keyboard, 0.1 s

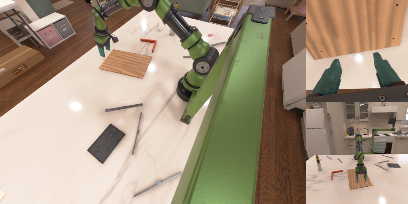R -318 462 656, -25 97 7, -28 0 -96, 62. Camera 530, 0 87 50, 100 0 0

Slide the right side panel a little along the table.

> a2 f2 w1
